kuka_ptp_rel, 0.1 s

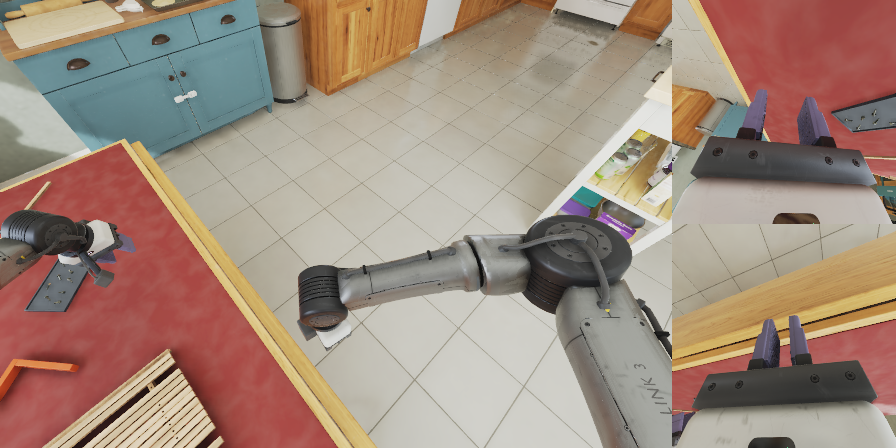R joints 84 14 -106 108 78 -76 -26, 405 19 89, 1 -1 -100, -84 -54 0, 16. L joints 61 65 -72 79 -100 59 42, 584 511 95, 35 -7 -93, -45 86 -23, 40. Torso joints 383. Base. Head 0 54. Camera 233 0 682, 59 0 -81, 0 -100 0

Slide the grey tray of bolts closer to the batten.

L: PTP_REL {A1 0.61, A2 0.05, A3 -0.22, A4 -1.69, A5 -1.50, A6 3.17, A7 7.03}
